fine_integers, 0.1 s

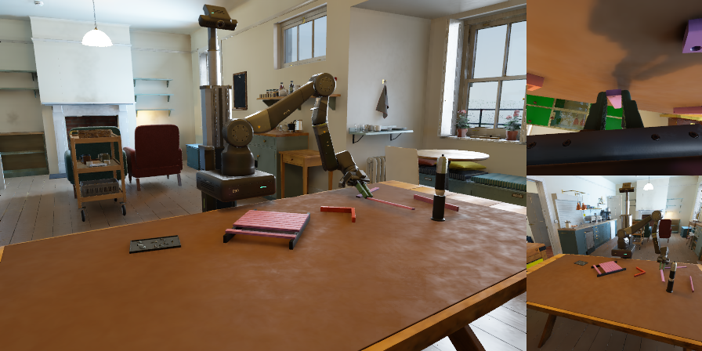R 377 461 36, 81 -10 -58, -2 98 -21, 19. Base. Camera 1447 -700 415, -84 50 -19, 51 86 -1
37685,46061,3571,-1440,21958,-2160,1918,0,0,0

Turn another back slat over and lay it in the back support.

38317,46437,5486,920,22884,-2950,1467,-10,11,1
